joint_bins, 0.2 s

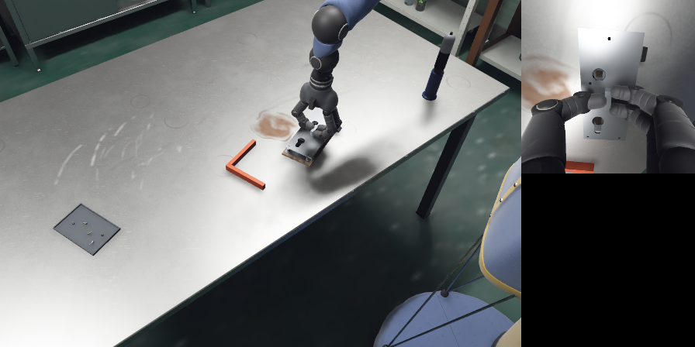R joints 105 32 -119 113 -65 3 -11, 686 -128 36, 1 1 -100, -100 0 -1, 2, tips 0 -13 158, 15 12 160, -15 12 160. Torso joints 611. Base. Camera 293 801 997, 35 -55 -76, -85 -53 0

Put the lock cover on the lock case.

127 128 128 128 128 127 128 0 128 128 128 128 128 128 128 128 128 128 128 128 128
